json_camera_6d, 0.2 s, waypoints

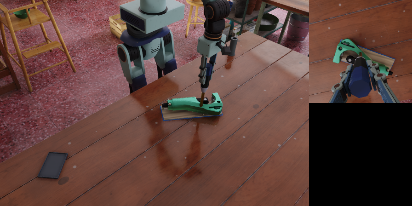R 211 -108 1101, 0 74 68, -73 46 -50, 31. Base. Camera 880, 0 -74 -68
{"arm": {"position": [0.211, -0.108, 1.101], "rotation": [0.680, 0.497, -0.539, -0.733, 0.458, -0.503], "gripper": 0.031}, "base": [0.000, 0.000, 0.000]}

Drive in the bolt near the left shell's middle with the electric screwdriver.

{"arm": {"position": [0.210, -0.105, 1.105], "rotation": [0.679, 0.499, -0.538, -0.734, 0.458, -0.502], "gripper": 0.000}, "base": [0.000, 0.000, 0.000]}
